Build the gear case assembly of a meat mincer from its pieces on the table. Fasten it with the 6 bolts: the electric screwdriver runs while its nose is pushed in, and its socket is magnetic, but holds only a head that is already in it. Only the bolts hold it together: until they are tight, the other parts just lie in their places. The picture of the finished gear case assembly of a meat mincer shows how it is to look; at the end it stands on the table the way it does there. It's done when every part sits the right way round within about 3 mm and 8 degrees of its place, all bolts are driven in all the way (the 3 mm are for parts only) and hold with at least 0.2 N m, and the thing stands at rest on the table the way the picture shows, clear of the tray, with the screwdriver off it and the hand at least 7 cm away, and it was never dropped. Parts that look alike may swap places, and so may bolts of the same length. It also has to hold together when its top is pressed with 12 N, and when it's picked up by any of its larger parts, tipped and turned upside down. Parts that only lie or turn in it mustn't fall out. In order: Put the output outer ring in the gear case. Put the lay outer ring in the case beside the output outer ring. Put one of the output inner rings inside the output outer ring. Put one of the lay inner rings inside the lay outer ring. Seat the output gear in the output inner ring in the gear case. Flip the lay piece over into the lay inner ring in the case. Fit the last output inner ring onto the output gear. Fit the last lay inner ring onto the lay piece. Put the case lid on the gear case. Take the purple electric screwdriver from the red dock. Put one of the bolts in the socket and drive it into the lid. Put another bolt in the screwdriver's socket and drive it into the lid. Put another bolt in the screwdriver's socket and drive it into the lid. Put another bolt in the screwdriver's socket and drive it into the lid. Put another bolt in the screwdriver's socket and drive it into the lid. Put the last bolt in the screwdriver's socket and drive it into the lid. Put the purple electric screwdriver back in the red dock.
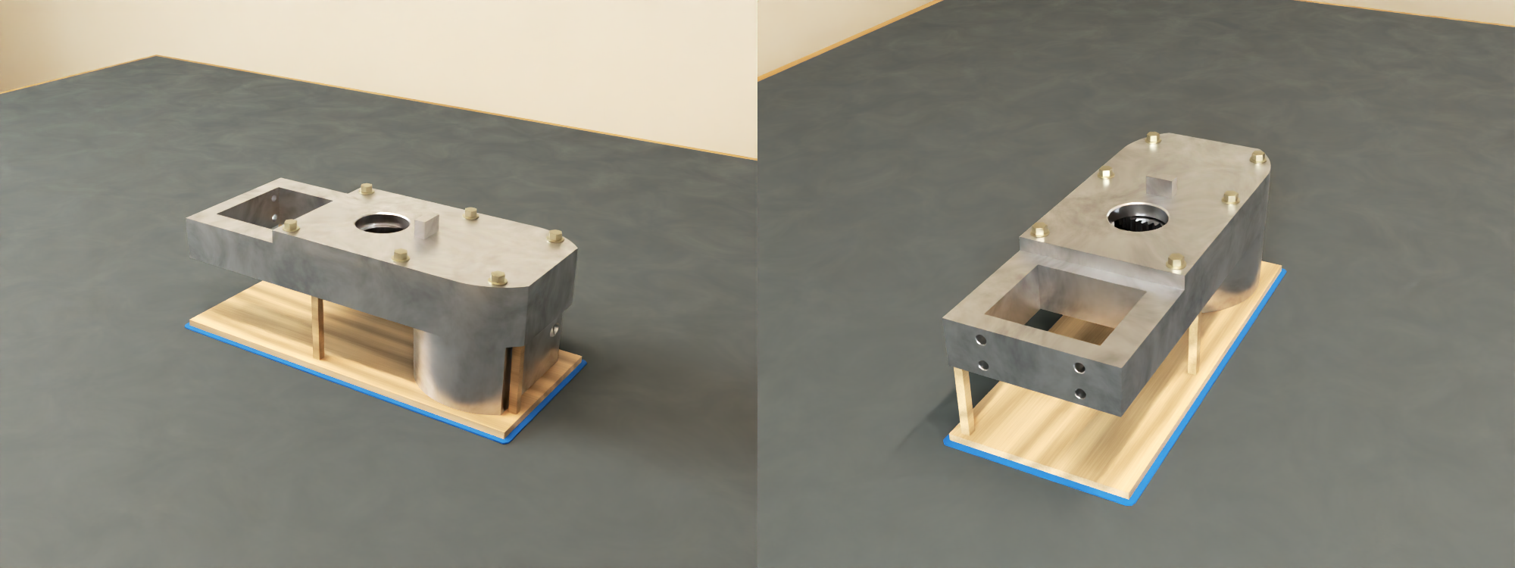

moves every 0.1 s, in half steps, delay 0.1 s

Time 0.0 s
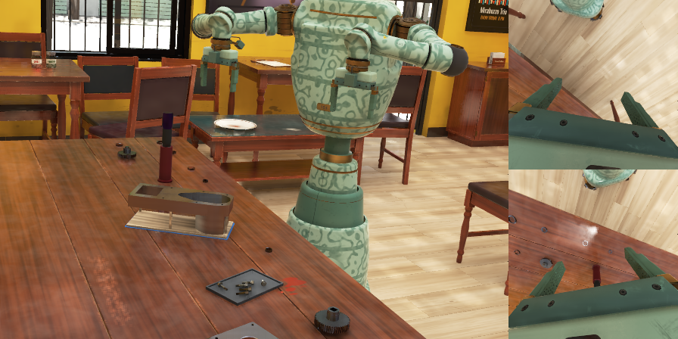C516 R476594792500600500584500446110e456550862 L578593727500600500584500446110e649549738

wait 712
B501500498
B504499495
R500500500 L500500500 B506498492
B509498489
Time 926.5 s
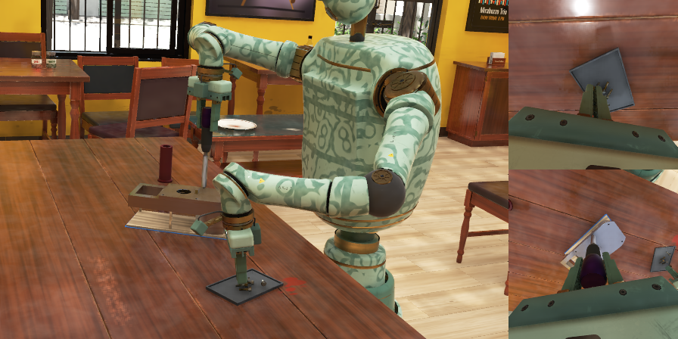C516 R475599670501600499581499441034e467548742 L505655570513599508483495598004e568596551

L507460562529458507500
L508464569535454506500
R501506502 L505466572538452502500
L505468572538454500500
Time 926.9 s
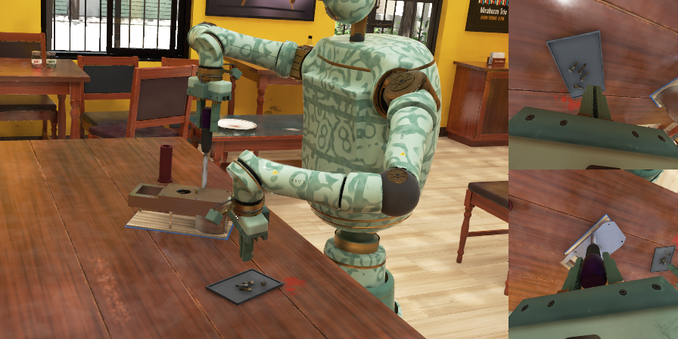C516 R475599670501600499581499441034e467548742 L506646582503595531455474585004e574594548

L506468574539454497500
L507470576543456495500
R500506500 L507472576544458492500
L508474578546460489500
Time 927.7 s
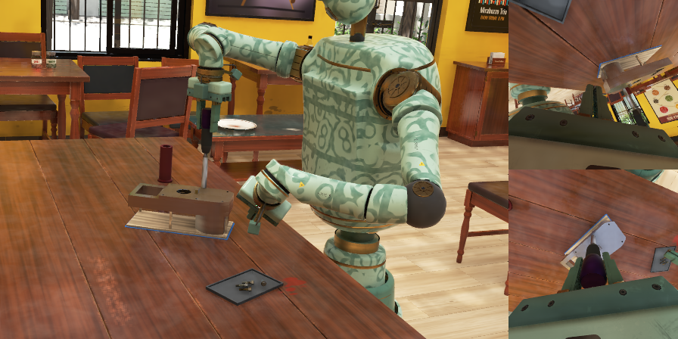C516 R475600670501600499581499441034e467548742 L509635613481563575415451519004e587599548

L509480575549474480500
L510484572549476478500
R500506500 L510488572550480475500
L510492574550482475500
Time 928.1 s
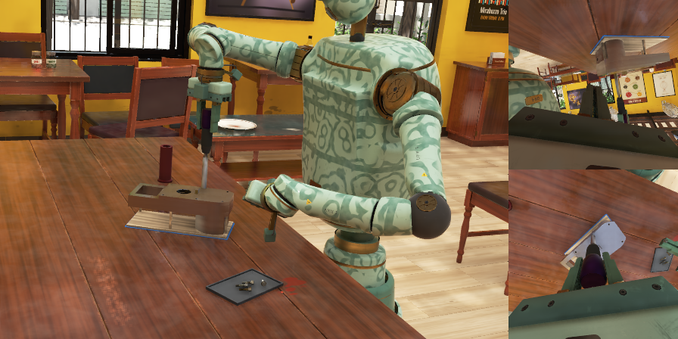C516 R476600670500600499581499441034e467548742 L510631628473536589407465486004e592606553

L510496572550486475500
R501506502 L510498565547490477500
L509500554540492478500
L506502540530496484500
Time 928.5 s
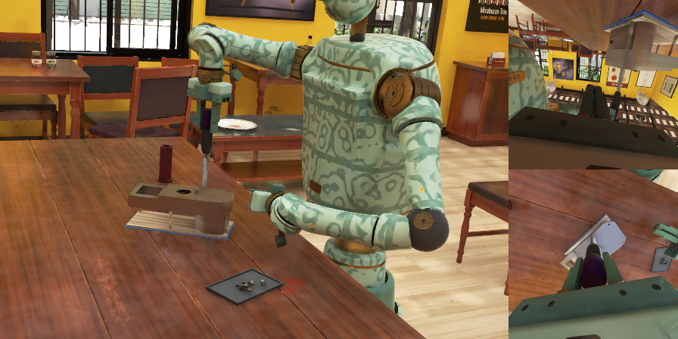C516 R476600670500600499581499441034e467548742 L512631642468509594405489469004e596616562

L502500524519498490500
R498506501 L501500511509500495500
hold
R500508500
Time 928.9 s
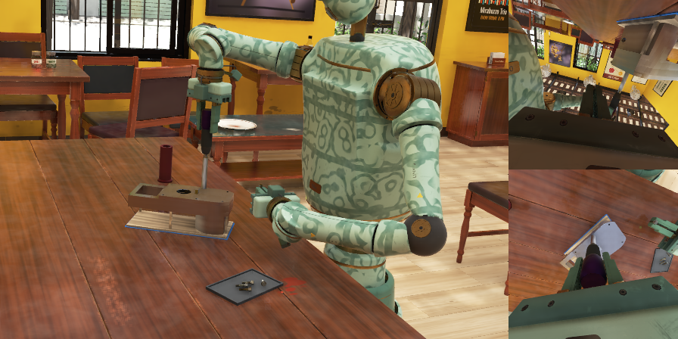C516 R475600670501600499581499442035e467549742 L513631647467500594406500467004e597621568

hold
hold
hold
hold
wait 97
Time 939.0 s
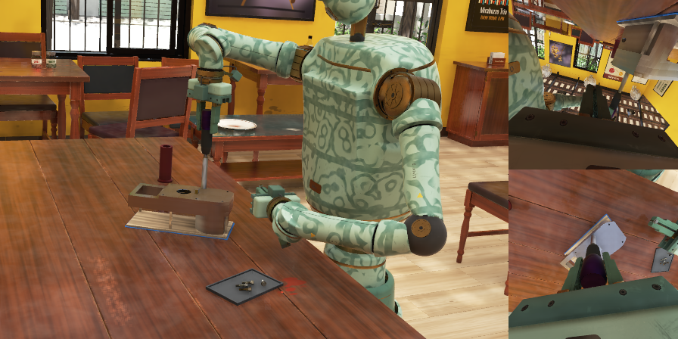C516 R476601670500600499581499441035e467549742 L513631647467500595405499467004e597621568

hold
hold
hold
hold
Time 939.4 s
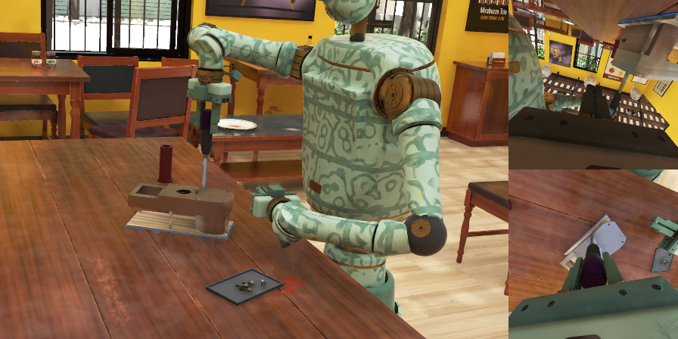C516 R476601670500600499581499441035e467549742 L513631647467500595405499467004e597621568

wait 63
R501502502
R501494502
R501488502
R501480502
R501468502
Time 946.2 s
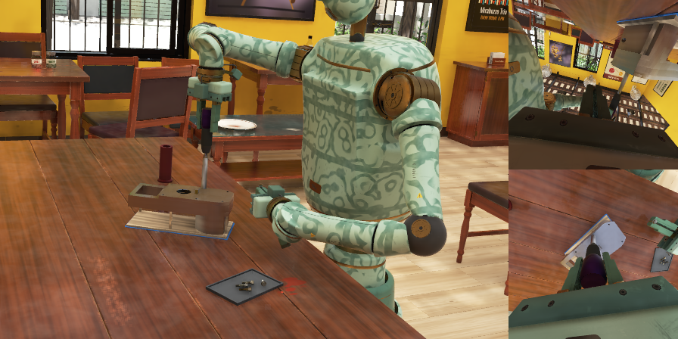C516 R476600670500600499581499441035e467548742 L513631647467500595405500467004e597621568

R507460496
R513458491
R526456481e503472476
R539454472 Le499500498
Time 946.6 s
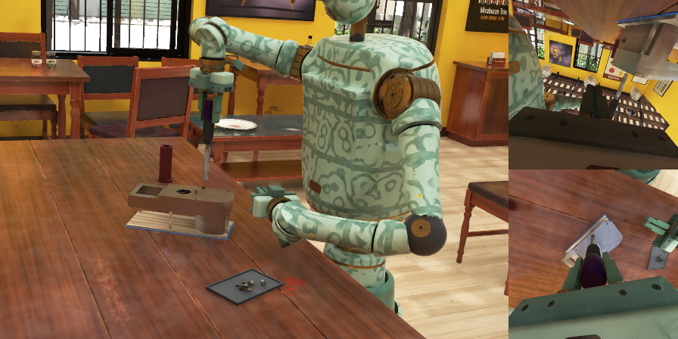C516 R477593669500600499581499441035e468543741 L513631647467500595405499467004e597621568

R554456462
R562464455
R566464450
R572472452
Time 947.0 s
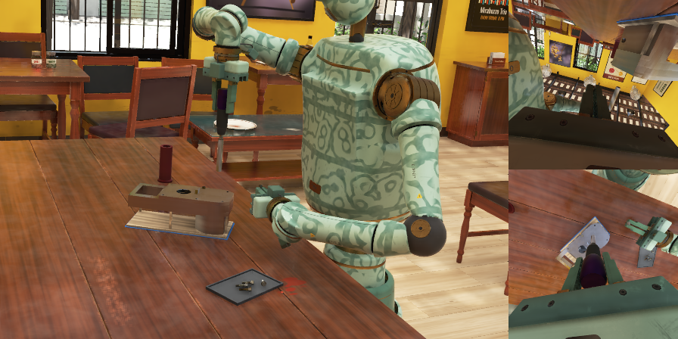C516 R487584661500600499581499441035e469535732 L513631647467500594406500467004e597621567

R572482452
R571490450500500500500
R565496451
R555500459
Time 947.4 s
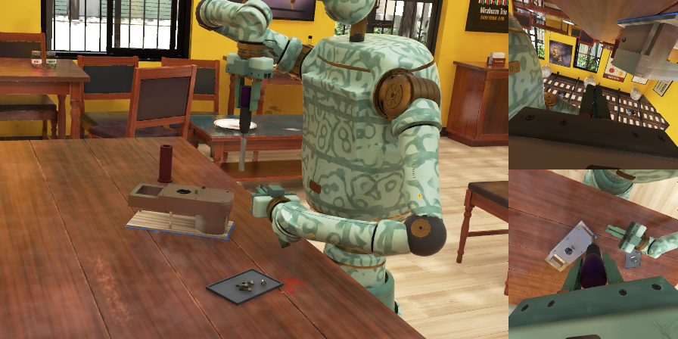C516 R502580651500600500581500441035e472528717 L513631647467500595405500467004e597621567

R539502472
R524502482
R513500491
hold
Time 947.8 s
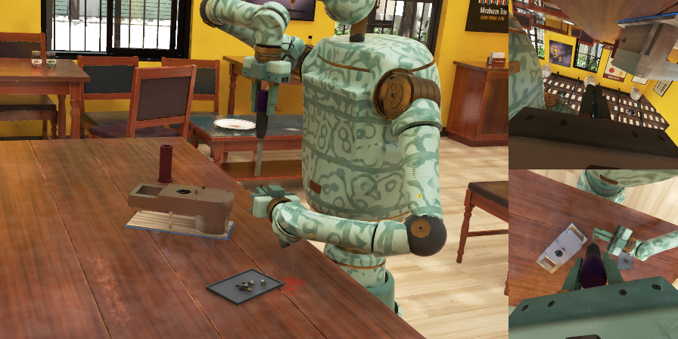C516 R510581644500600500581500441035e475525708 L513631647467500595405500467004e597621567

hold
hold
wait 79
R500498504498500501500
R500502513493500499500
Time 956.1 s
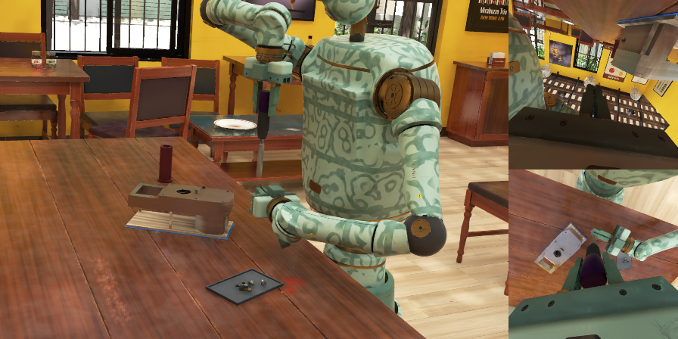C516 R511581644500600499581500441035e475525707 L513631647467500595405500467004e597621567

R500508525486500496500
R499514539483500493500
R498516547480500493500
R498516542480500493500e476550572
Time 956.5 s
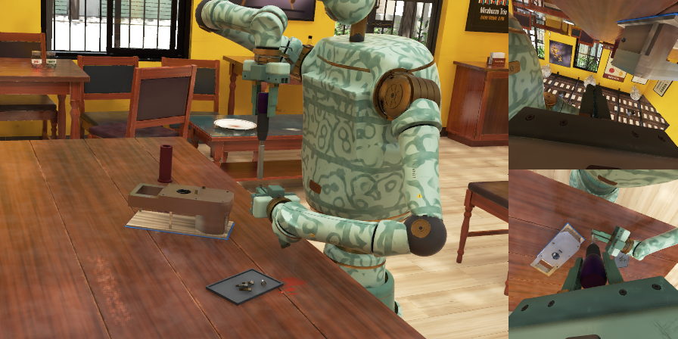C516 R511583650503599489581491441035e472529715 L513631647467500595405500467004e597621567

R498514533485500494500
R497510520491500496500
R499506510495500498500
R502506504
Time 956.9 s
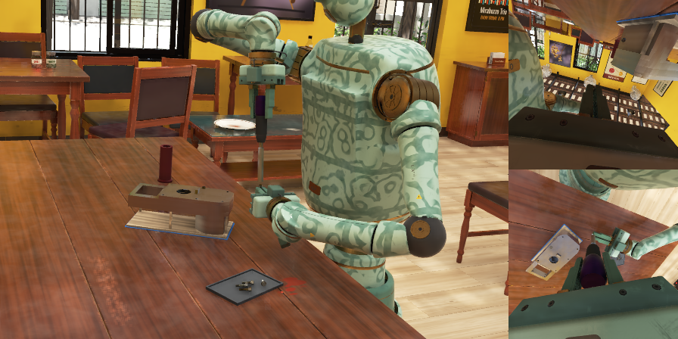C516 R510586656507597479580482443035e468538728 L513631647467500595405500467004e597622567

R501504502
R500504500
R500504500
hold
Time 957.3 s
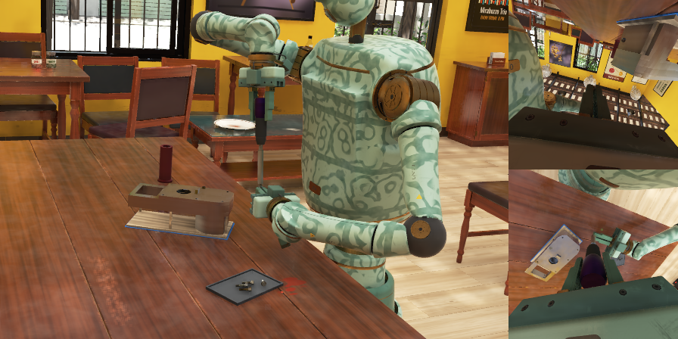C516 R510588656507597478580482443035e467539729 L513631647467500595405500467004e597622567

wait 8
R502500499
R503500496
R503500494498494501500
R502500492497486504500
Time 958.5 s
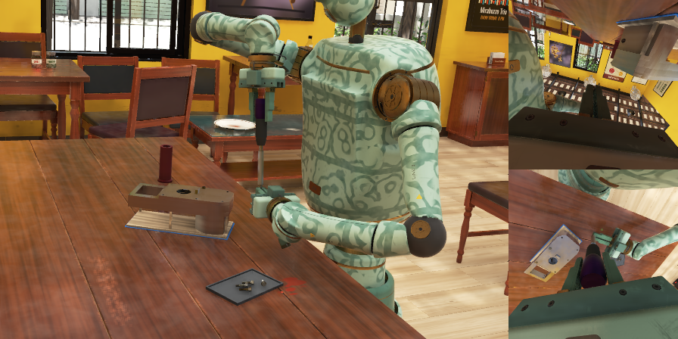C516 R510588656507597478580482443035e467539728 L513632647467500595405500467004e597622567

R502500492498476505500
R503500489499468507500
R504498486503460510500
R507498483504456512500
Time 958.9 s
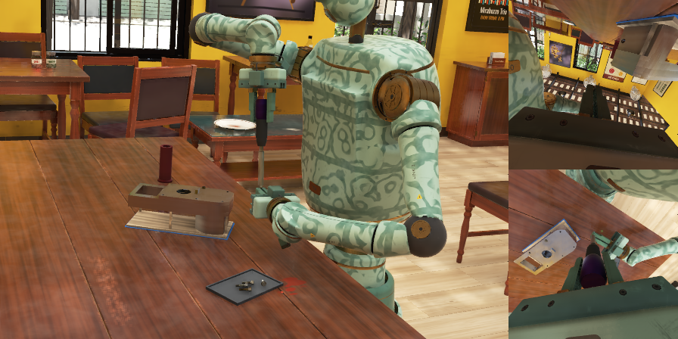C516 R510588654507598481591486460035e467540725 L513632646467500594406500467004e597622567

R507498483506454511500
R507498483506452511500
R506496485505450509500e501512461
R506496485505448509500 Le500496504
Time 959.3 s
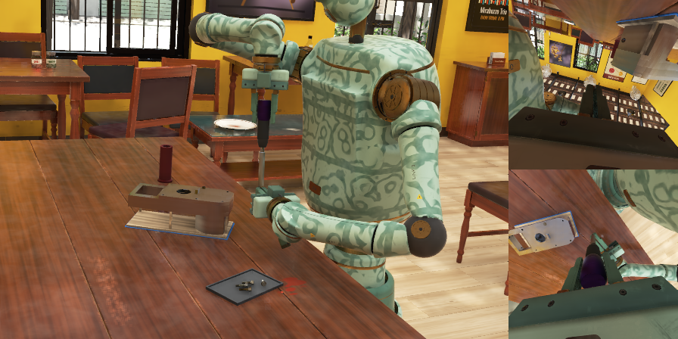C516 R512588651504599489600495492035e468540717 L513631647467500594406500467004e597622567

R505496484507448508500
R508492486507448508500
R509498488507450505500e504518466
R504496486506448503500 L500502500500500500500e501496502
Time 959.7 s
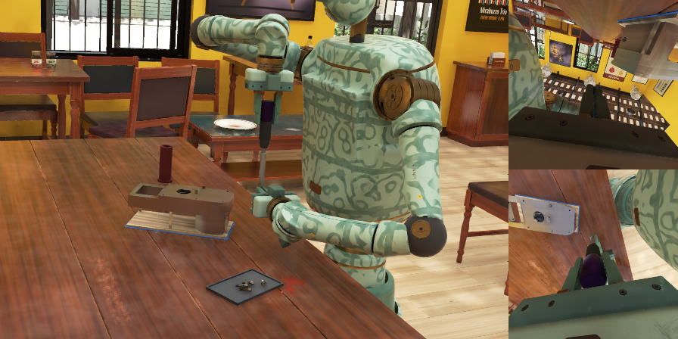C516 R513588648501600497595500530035e469541708 L513631647467500594406499467004e597622567

R502496492504448503500
R504498498500448500500
R501494502498450501500
R502496504498452501500 L501500502
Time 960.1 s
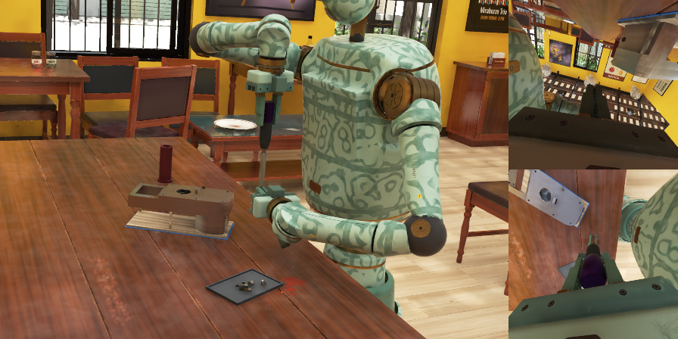C516 R513587646500600500578500563035e470545703 L513631647467499594406499467004e597621567

R501498502498456501500
R500498500500460500500
R500498500500474500500
hold
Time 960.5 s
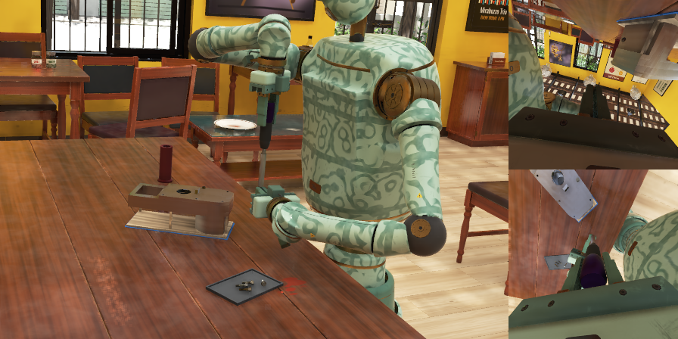C516 R513588647500600500555500584035e469549702 L513631647467500594406499467004e597621567

hold
hold
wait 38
L501500502500500500514
hold
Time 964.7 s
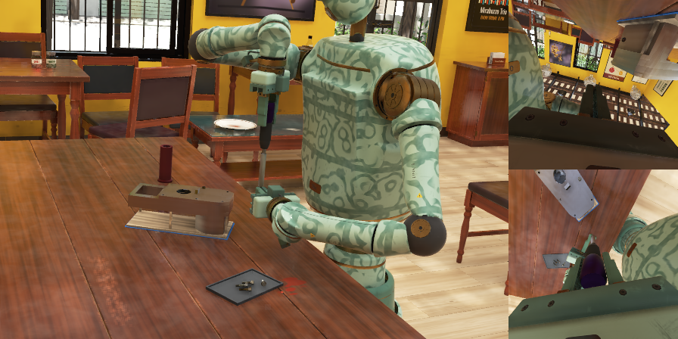C516 R514588647500600500553500585035e469549702 L513631647467500594406499467004e597621567

hold
hold
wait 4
R503496501
R503492501
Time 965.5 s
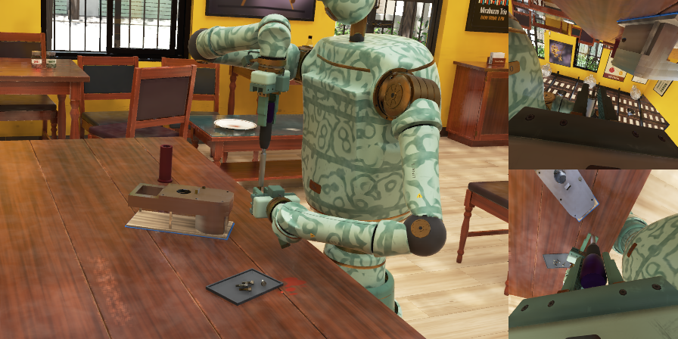C516 R514588647500600500553500585035e469549702 L513631647467500594406500467018e597621568

R500484500 L502500499
R500474500e503488501 L504500491
R498466501500502500500 L507500480
R494466501500510500500 L512500468499500498500
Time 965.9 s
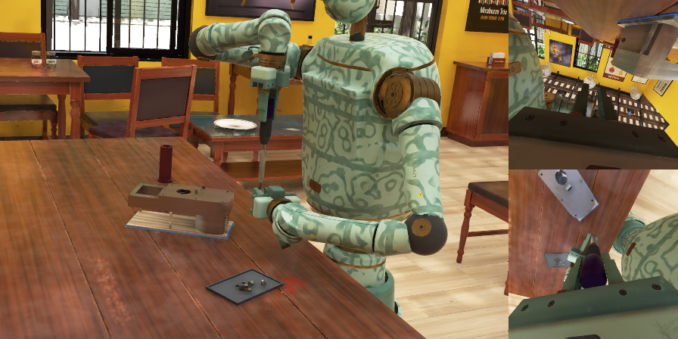C516 R513584647500600500554500584035e469548702 L513631646467499594406499467018e597621567

R482470501500522500500 L514500458499500494500
R469476501500534500500 L511498453496500484500
R460484501498546501500 L509500454494498472500
R454490502498554501500 L505500459490496460500
